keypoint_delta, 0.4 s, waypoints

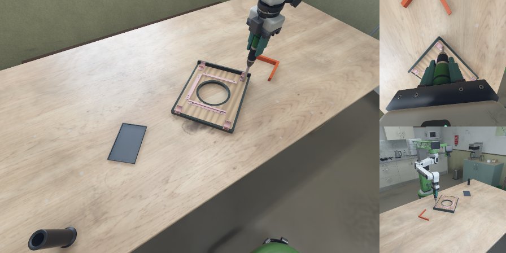R 230 369 538, 5 100 7, 55 3 -84, 31. Base. Head -31 59. Camera 552, 0 86 51, 100 0 0

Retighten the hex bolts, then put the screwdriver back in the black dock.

R501506500515502475481500526 B500500500
